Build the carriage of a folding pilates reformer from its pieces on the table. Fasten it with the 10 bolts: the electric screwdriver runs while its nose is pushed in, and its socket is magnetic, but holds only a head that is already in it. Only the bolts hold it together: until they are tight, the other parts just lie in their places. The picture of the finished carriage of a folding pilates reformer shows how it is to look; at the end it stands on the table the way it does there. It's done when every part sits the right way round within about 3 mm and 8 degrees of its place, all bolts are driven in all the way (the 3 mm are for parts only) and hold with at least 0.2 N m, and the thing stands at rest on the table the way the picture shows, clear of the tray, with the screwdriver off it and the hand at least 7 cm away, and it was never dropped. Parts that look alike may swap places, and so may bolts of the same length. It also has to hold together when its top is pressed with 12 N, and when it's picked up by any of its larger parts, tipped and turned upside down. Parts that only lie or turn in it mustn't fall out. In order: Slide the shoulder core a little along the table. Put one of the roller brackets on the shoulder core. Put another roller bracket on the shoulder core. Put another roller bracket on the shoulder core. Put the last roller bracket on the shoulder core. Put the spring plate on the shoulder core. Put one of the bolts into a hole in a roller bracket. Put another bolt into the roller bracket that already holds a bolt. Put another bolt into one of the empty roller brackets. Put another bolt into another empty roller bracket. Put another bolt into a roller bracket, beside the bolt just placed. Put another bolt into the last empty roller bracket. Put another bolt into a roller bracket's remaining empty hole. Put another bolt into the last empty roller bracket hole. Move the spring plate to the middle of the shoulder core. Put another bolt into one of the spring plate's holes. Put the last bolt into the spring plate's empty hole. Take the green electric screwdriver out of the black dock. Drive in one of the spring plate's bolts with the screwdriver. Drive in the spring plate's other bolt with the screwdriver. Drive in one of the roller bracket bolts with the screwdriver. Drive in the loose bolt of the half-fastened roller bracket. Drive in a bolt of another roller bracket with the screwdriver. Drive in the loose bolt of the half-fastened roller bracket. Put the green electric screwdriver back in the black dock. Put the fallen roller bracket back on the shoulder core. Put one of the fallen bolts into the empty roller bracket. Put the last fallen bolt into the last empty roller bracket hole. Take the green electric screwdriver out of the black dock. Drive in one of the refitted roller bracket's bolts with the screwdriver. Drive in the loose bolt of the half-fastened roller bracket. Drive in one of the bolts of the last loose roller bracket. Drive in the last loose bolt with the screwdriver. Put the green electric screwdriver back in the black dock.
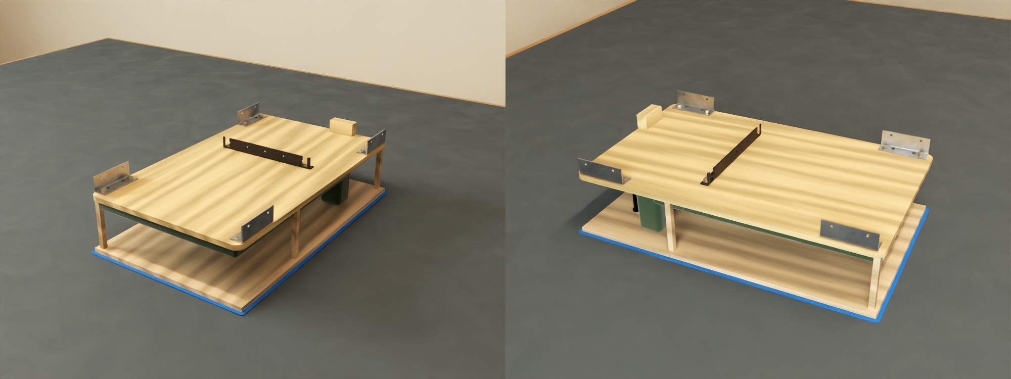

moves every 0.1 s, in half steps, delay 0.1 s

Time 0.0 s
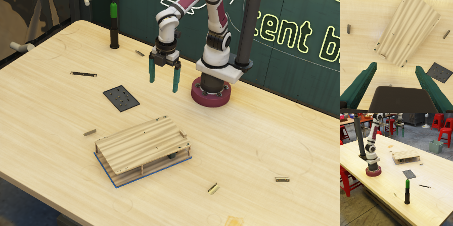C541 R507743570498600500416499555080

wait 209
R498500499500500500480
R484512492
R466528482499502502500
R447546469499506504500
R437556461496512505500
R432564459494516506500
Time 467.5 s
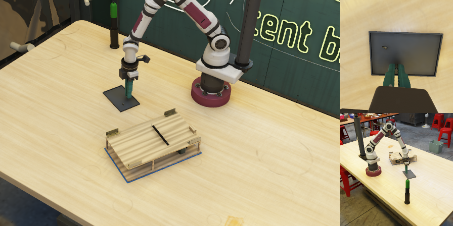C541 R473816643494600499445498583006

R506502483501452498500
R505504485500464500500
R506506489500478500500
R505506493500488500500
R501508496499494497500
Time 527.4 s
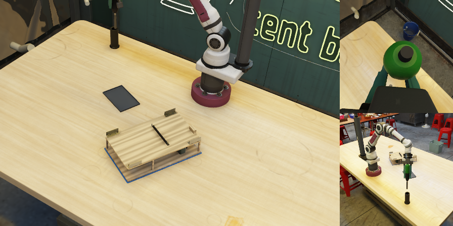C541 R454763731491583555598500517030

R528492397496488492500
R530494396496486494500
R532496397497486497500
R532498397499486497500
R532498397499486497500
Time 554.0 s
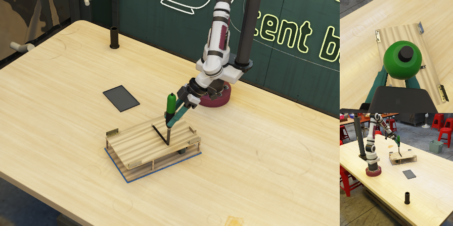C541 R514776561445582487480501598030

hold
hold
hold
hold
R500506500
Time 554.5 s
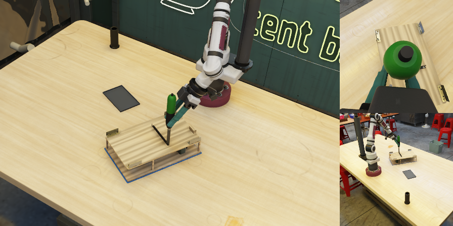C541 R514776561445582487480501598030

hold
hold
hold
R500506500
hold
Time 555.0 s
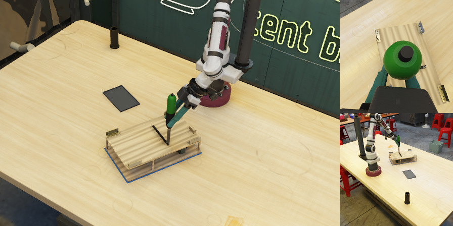C541 R514776561445582487480501598030

hold
R500506500
hold
hold
hold
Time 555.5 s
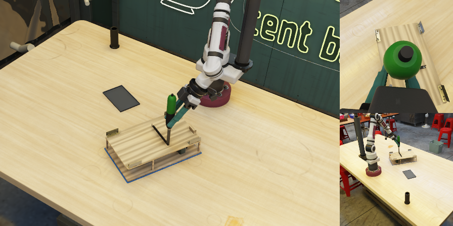C541 R514777561445582487480501598030

hold
hold
hold
hold
R498506499
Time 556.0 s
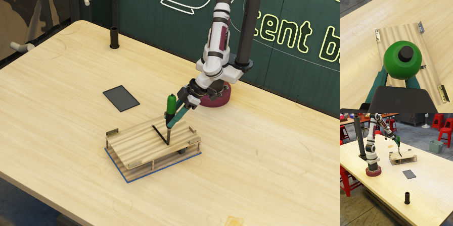C541 R514777561445582487480501598030

hold
hold
hold
hold
hold
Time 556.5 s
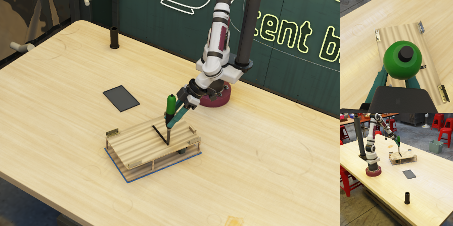C541 R514777561445583488480501598030

R499504502
hold
hold
R500504500500500500500
hold
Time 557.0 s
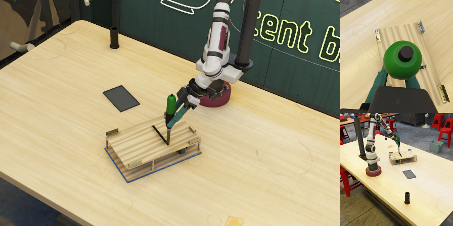C541 R514777561445582487479502598030

hold
hold
hold
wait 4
R500502500
R500496500
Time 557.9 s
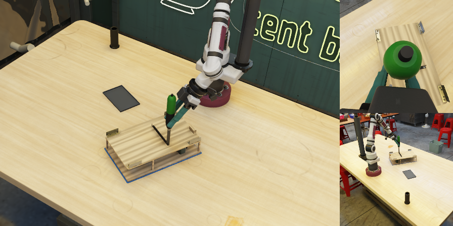C541 R514777561445582487479501598030

R500492500
R500492500
R500488500
R500490500
hold
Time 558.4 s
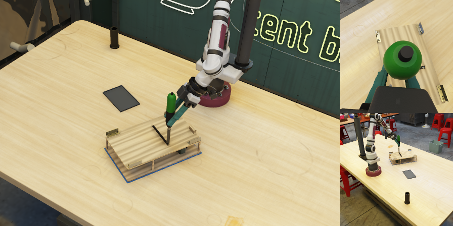C541 R514775561445583487479502598030

hold
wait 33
R497492501
R488478504
R472468507500502500500
R442466515501508503500
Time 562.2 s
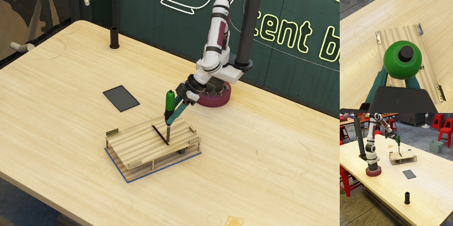C541 R512772561446583487479502598030

R420474523501514503500
R408480525500516500500
R405488524500518500500
R404494526501518503500
R405500528501518503500
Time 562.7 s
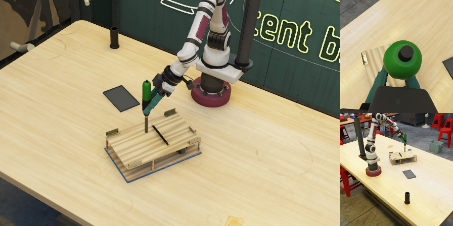C541 R491767567446584495492501600030

R408504527501518503500
R414508523499516502500
R430510518499510502500
R451512512501506503500
R474514508
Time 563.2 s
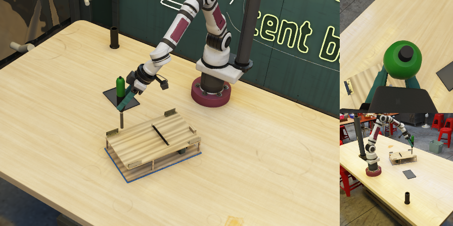C541 R470769573445584502505501600030

R490514503499500502500
hold
R500502500
hold
hold
hold
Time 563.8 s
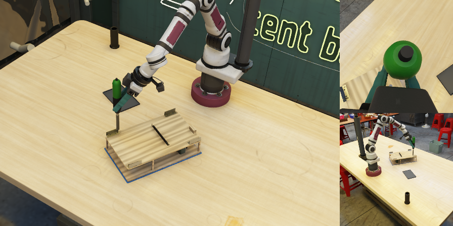C541 R468772573445583502505501600030

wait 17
R501500498
R499502496
R499502496
R499502496
R501504498
R501508498
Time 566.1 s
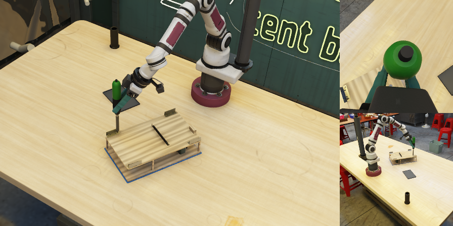C541 R467773572445583502505501600030

R500508500
R500504500
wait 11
R500500500
R500502500
R500504500
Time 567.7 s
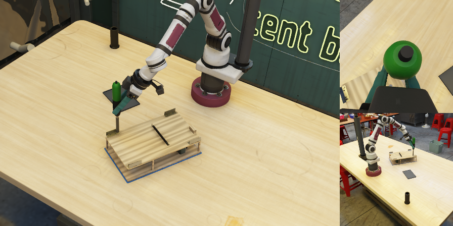C541 R467774572445583502505501600030

R501502498
hold
R501502498
R501502498
R501502498
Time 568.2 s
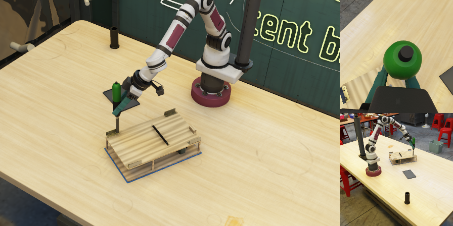C541 R467775572444583502505501600030

R501502498
hold
R501502498
hold
hold
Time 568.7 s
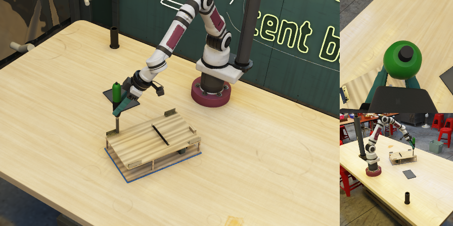C541 R467775571444583503505500600030

hold
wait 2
R500498500
R500494500
R501492498
R501492498
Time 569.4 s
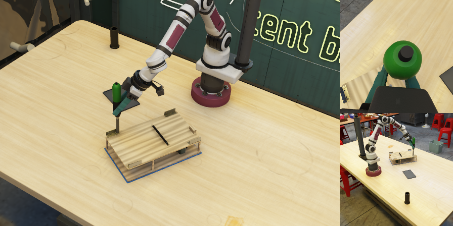C541 R468774571445583502505501600030

R501490503
R500488506
R501490509
R502492507
R501494504
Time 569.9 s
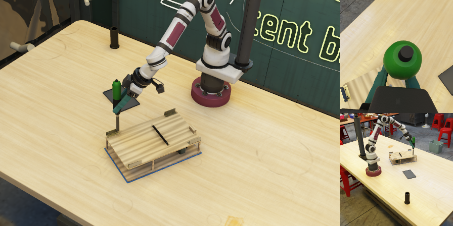C541 R468772572445583502505501600030

hold
hold
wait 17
R500500500500502500500
R497502501500506500500
R496506501499510497500
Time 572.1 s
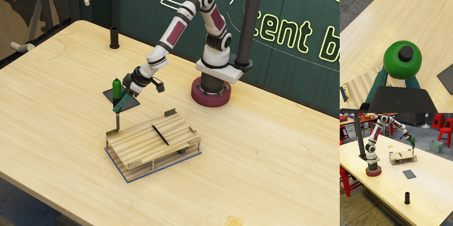C541 R468772573445583503506501600030

R498508499
R500508500
R500506500
hold
R500500500
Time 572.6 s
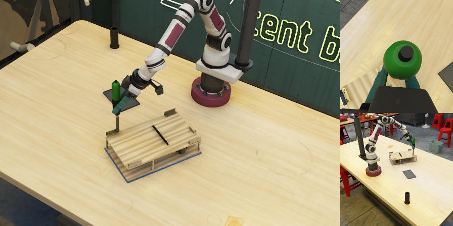C541 R467774573446584504510501599030

hold
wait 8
R500504500
R500512500
R500512500
R500508500
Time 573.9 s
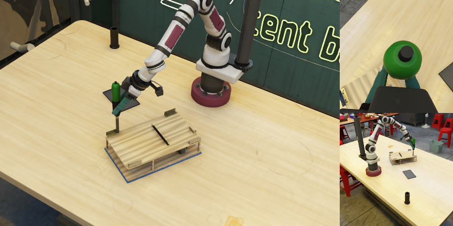C541 R467776573446584505510501600030

R500506500
hold
hold
hold
hold
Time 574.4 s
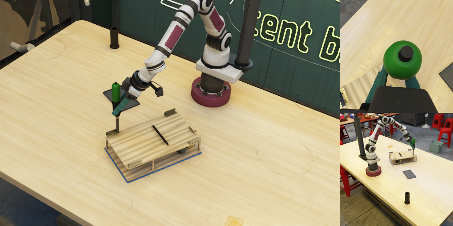C541 R467776573446584505510501600030

hold
hold
hold
hold
hold
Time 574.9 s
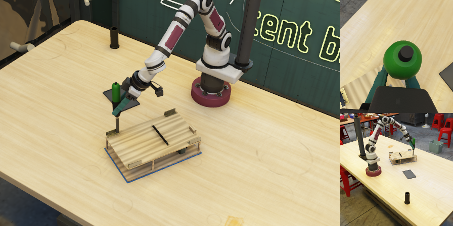C541 R467776573446584505510501600030

hold
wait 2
R500506500
R500508500
hold
hold
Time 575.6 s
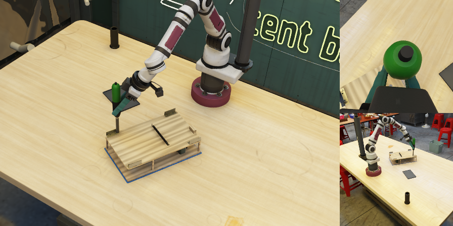C541 R467776573445584505510501600030

hold
hold
R500506500
hold
hold
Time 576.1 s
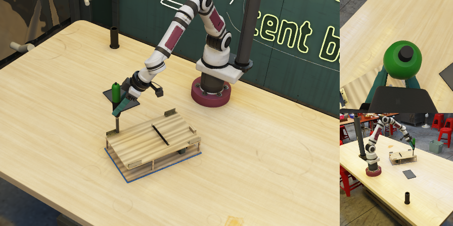C541 R467776573445584505510501600030

R500506500
hold
hold
R500506500
hold
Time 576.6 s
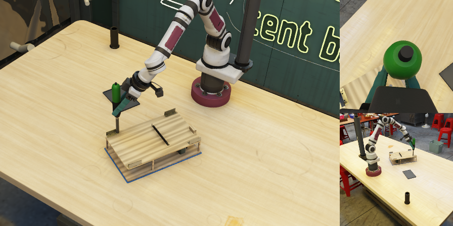C541 R467776573445584505510501600030

hold
R500506500
hold
hold
R500506500
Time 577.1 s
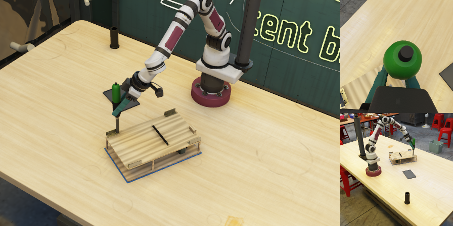C541 R467777573445584505510501599030

hold
hold
R500506500
hold
hold
